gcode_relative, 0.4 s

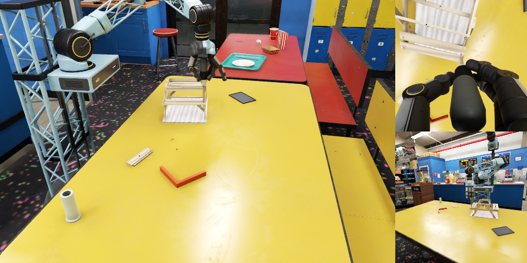R 657 42 247, 3 3 -100, 96 28 3, 25, tips 0 -22 175, 30 17 178, 0 27 178, -30 95 176. Base. Camera 826 -1326 729, -12 86 -49, 99 14 -1

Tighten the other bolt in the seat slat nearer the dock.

G91 G1 X0.1 Y0.3 Z-2.9 A0.0 B0.0 C0.0 S10.5
